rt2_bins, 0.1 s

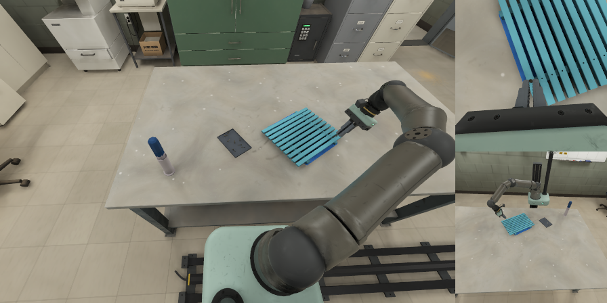R 523 -372 63, -13 44 -89, 95 30 1, 6. Base. Camera 5 148 670, 57 -1 -82, -2 -100 0

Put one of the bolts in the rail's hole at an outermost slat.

0 128 128 125 129 127 128 255 128 128 128
